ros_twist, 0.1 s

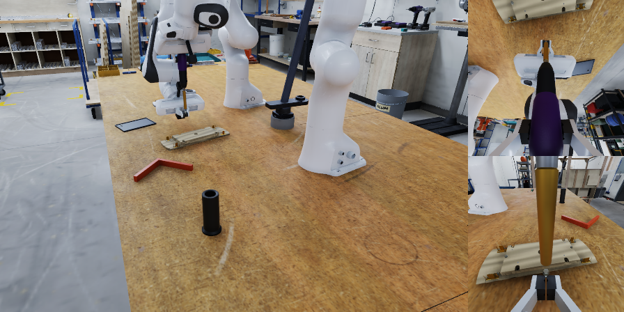R 399 -91 76, -4 97 -25, 100 4 0, 2. L 399 -75 296, 4 -48 -88, 100 9 0, 34. Camera 692 1173 509, -33 -84 -44, -93 37 0

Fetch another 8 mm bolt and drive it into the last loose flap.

right_twist: {linear: {x: -0.001, y: 0.000, z: 0.000}, angular: {x: 0.00, y: 0.00, z: 0.00}}
right_gripper: {position: 0.000}
left_twist: {linear: {x: -0.003, y: -0.001, z: -0.015}, angular: {x: 0.00, y: 0.00, z: 0.00}}
left_gripper: {position: 0.000}
